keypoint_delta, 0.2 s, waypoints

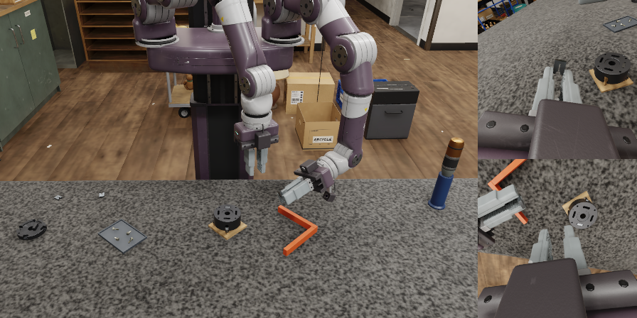R 40 537 827, 0 100 0, -92 0 -39, 20. L 119 617 813, -80 24 -55, -46 36 81, 13. Base. Camera 748, 0 53 85, 100 0 0

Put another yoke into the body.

R510501498501500497499500503 L484508515483463522469479540 B500500500
